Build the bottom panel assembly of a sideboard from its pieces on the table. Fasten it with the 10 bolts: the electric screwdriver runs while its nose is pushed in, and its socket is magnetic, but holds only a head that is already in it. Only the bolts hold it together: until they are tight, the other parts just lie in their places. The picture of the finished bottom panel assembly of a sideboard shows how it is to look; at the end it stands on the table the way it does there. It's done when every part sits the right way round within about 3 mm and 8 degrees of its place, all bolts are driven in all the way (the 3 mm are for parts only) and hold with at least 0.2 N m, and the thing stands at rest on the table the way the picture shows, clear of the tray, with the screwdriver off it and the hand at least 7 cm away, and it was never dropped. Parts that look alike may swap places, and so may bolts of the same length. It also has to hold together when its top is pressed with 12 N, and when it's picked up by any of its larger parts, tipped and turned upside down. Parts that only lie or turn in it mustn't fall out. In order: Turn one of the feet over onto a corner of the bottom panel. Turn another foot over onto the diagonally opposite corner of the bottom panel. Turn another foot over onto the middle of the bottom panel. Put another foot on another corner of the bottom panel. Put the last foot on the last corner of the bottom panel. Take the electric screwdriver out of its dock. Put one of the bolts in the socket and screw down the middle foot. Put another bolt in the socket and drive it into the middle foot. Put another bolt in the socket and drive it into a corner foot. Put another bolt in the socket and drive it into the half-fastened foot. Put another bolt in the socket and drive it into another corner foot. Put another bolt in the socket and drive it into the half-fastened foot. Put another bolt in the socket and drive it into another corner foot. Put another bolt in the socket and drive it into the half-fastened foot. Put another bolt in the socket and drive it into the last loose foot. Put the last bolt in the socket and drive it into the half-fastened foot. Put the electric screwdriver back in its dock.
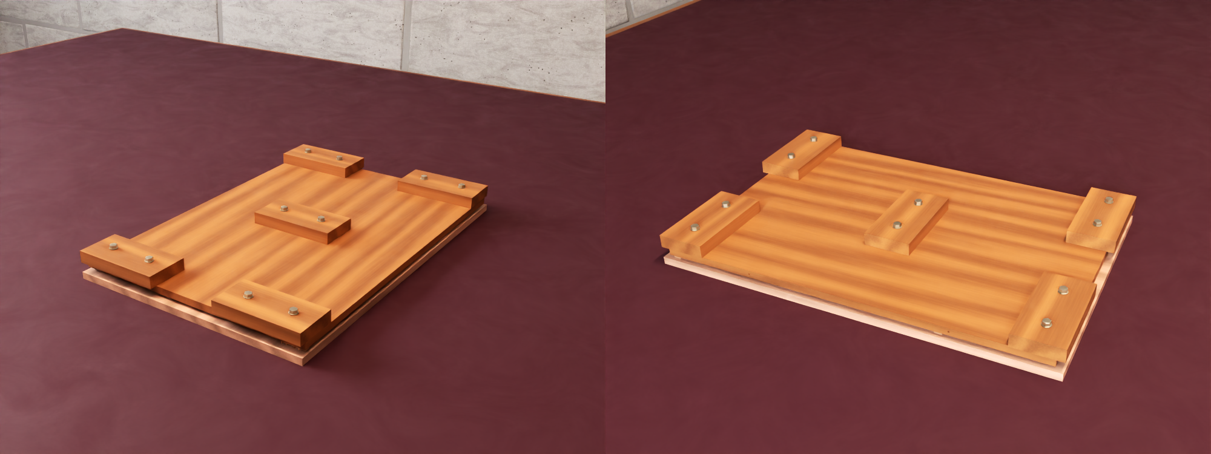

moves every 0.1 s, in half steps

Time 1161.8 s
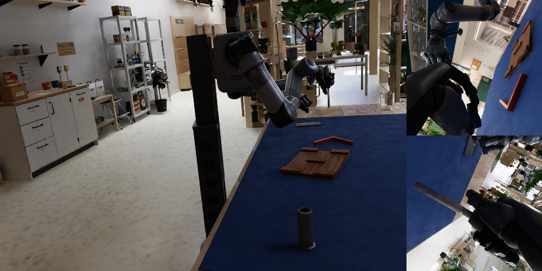C514 R656564692595530493499524597000t568595579i523531574m506527563r488525562e571578605 L634609743550564441518559579000t517459607i524448609m506456568r487459560e536573770

R469428525517478500500 L498468428484514470500
R464440524515480501500 L499470425484514470500
R468458517513486501500 L499470425484514470500
R474476510509490501500 L499470425482514470500
R482496505504494500500 L501468425482514470500
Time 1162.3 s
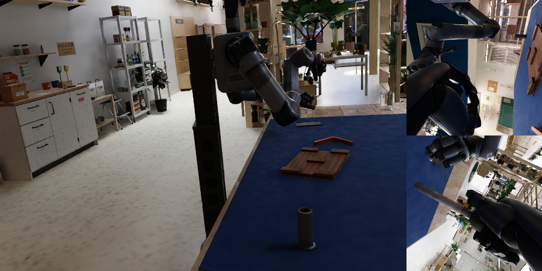C514 R648551698595529512484512598000t568595579i523531574m506527563r488525562e574577603 L634600722556539427544561566000t517459607i524448609m506456568r487459560e537579761

R491510504503496501500 L500468423484514470500
R498514501 L500466421484514470500e518514469
R499512498 L499468425485512472500
R497508499 L498472434486512473500
L498476443488510479500
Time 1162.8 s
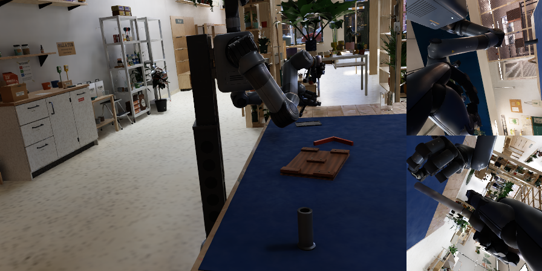C514 R647554698595529514483511598000t568595579i523531574m506527563r488525562e571578602 L635591702554512417567553551000t517459607i524448609m506456568r487459560e542583752

L498484460492506486500
L498490477496504491500
hold
L499498498
hold
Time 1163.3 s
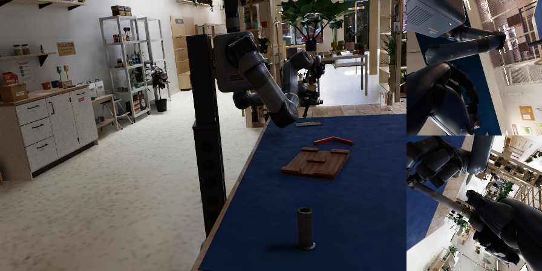C514 R647554698595529514483511598000t568595579i523531574m506527563r488525562e571578602 L635588696552505415573550547000t517459607i524448609m506456568r487459560e544584749

hold
hold
hold
hold
hold
hold
hold
Li500502499
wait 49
R497500499
R497502499499498498500
R496502500501496497500
R496502500500494496500
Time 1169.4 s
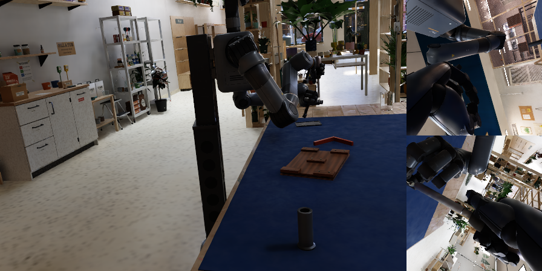C514 R647554698595528515481511598000t568595579i523531574m506527563r488525562e571578601 L635588696552505415573550547000t517459607i524448609m506456568r487459560e544584749

R496502500500492496500
R497504499501494497500
R497504499
R500504500500498500500
hold
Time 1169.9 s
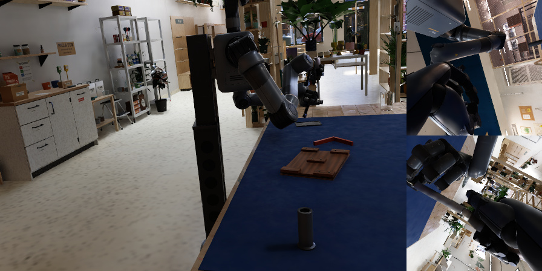C514 R646555698595525519478511597000t568595579i523531574m506527563r488525562e570578598 L635588696552505415573550547000t517459607i524448609m506456568r487459560e544584749

R500500500
R497500503500494500500
R496500506498486501500
R497498503498486501500
R498498501501490502500
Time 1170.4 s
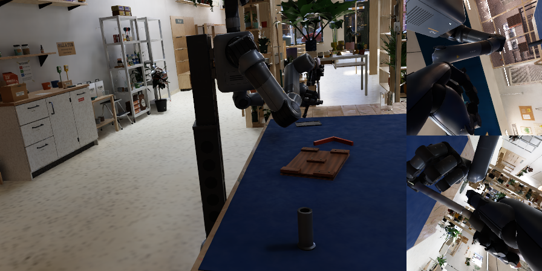C514 R646555700593525526471512595000t568595579i523531574m506527563r488525562e572575595 L634588696552505415573550547000t518460607i524448609m506456568r487459560e544584749

R497498499501498502500
R500500494500508500500
R502500493500516500500
R503498492501522502500
R504498494501522502500
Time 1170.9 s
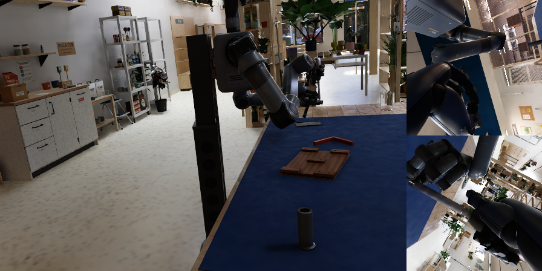C514 R646555698595525518479511597000t568595579i523531574m506527563r488525562e569578598 L635588696552505415573550547000t518460607i524448609m506456568r487459560e544584749

R502500499500518500500
hold
R496500501500500500500
R496500501500494500500
R497500503500490500500
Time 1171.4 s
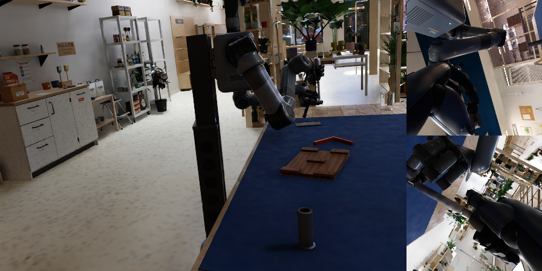C514 R646556698596525512484511598000t568595579i523531574m506527563r488525562e568579601 L634588696552505415573550547000t518460607i524448609m506456568r487459560e544584749

R499498503500490500500
R499498503501490502500
R498498501
R498496501
R498494501
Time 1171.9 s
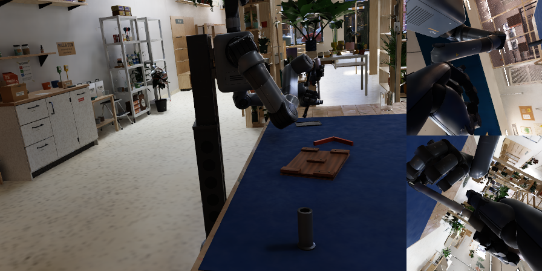C514 R646556699595525519478511597000t568595579i523531574m506527563r488525562e570578598 L635588696552505415573550547000t518460607i524448609m506456568r487459560e544584749

R498494501
R500494500
hold
hold
hold
hold
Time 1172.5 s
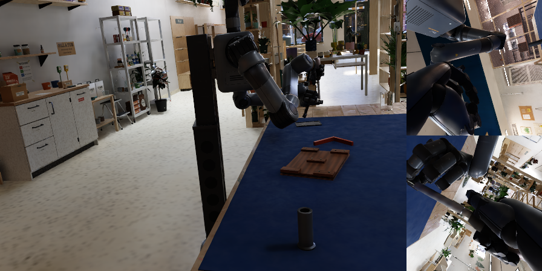C514 R646555699595525519478511597000t568595579i523531574m506527563r488525562e570578598 L635588696552505415573550547000t517459607i524448609m506456568r487459560e544584750

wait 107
Lt501496498
hold
hold
hold
hold
hold
